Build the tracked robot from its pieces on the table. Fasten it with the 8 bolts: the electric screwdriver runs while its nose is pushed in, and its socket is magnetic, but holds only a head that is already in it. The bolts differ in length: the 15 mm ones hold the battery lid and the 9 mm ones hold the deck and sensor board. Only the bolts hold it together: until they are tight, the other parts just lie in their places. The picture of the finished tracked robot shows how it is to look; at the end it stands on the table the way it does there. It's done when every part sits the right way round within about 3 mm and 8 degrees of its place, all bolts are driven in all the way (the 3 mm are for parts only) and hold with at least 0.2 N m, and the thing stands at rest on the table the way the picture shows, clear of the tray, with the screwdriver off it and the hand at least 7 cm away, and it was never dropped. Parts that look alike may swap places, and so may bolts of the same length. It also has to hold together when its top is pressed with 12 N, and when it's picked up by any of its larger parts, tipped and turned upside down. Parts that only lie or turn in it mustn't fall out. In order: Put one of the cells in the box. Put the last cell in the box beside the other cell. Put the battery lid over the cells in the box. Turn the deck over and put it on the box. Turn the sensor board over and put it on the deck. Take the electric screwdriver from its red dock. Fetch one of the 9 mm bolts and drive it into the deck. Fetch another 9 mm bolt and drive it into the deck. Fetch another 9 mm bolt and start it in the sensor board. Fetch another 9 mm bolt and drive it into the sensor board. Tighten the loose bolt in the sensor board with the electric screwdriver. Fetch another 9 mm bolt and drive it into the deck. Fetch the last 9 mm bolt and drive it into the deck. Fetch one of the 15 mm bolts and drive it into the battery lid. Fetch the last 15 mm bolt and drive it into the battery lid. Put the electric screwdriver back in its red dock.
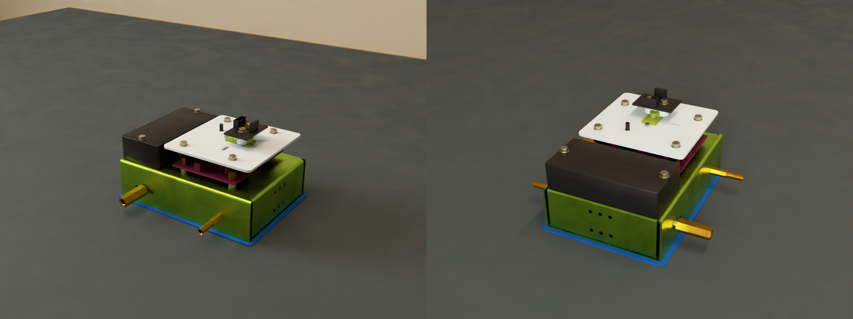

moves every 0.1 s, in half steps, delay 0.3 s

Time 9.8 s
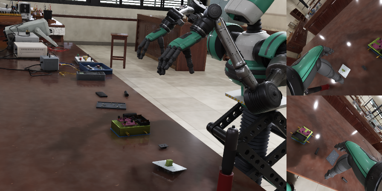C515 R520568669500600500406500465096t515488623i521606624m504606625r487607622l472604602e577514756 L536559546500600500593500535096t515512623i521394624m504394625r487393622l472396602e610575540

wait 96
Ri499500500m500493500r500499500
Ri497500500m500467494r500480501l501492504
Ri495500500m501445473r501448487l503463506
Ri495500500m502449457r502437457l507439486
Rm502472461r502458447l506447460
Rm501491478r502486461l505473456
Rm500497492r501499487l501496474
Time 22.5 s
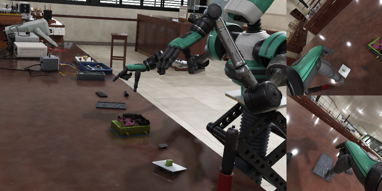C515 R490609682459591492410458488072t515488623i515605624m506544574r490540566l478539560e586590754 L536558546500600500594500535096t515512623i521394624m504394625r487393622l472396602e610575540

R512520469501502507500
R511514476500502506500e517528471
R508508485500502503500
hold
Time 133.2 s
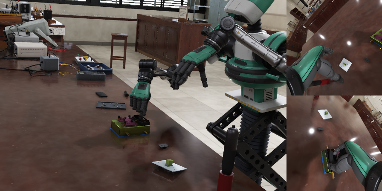C515 R513620608501600501478501403022t515521624i515572625m506543574r490540566l479539560e554595702 L548568538500600500593500536096t515512623i521394624m504394625r487393622l472396602e643558524

R499500501500490500500
R499500501500490500500
R497500500500490500500t499501500i500498499
R497500500500490500500i500499499
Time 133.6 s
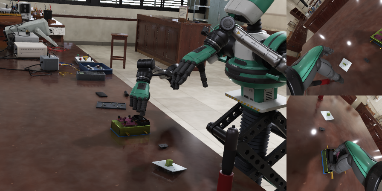C515 R512620608501600501484501401022t515521624i515573626m506543574r490540566l479539560e553594702 L548568538500600500593500536096t515512623i521394624m504394625r487393622l472396602e643558524

R497500500500490500500
R497500500500492500500
hold
hold
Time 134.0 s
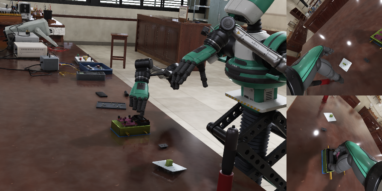C515 R512620608501600501492501400021t515522624i515571625m506543574r490540566l479539560e553594701 L548568538500600500593500536096t515512623i521394624m504394625r487393622l472396602e643558524

hold
hold
hold
R501494501500504500500
R501488499500510500500
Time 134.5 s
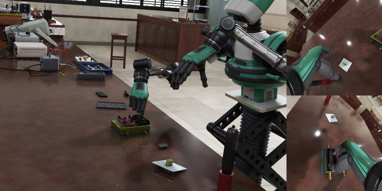C515 R512620608501600501495501400020t515522624i515571625m506543574r490540566l479539560e552593700 L548568538500600500593500536096t515512623i521394624m504394625r487393622l472396602e643558524

R501484499
R503482500500504500500
R501486501
hold
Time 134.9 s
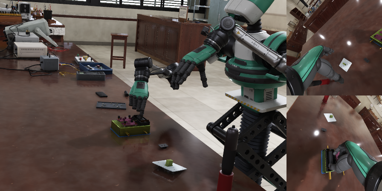C515 R512619608501600501491501400020t515522624i515571625m506543574r490540566l479539560e552593701 L548568538500600500593500536096t515512623i521394624m504394625r487393622l472396602e643558524

hold
hold
hold
hold
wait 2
